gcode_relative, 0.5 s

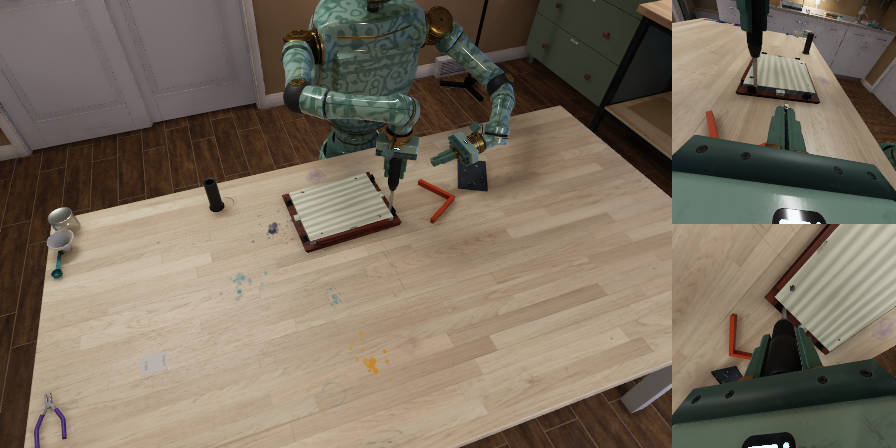R 602 -113 172, 0 0 -100, -51 -86 0, 33. L 529 66 106, -2 -96 -27, -100 4 -6, 2. Base. Camera 1466 -570 1030, -64 20 -74, 32 95 -1

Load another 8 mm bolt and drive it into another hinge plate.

T1 G91 G1 X0.0 Y0.0 Z0.0 A0.0 B0.0 C0.0 S0.0
T2 G91 G1 X0.8 Y-3.0 Z1.5 A-1.0 B3.0 C1.7 S0.1
